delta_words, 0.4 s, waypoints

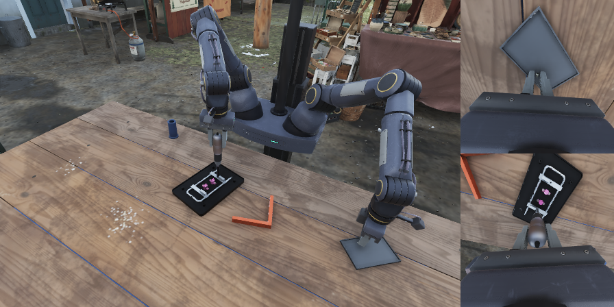R -32 527 715, 0 100 0, -99 0 17, 34. L 432 686 438, 0 100 1, -55 1 -83, 11. Base. Camera 1474, 1 63 78, 100 -2 0

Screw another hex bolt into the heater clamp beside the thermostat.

R left 1 down 5 away 1 close 34 L right 0 B500500500
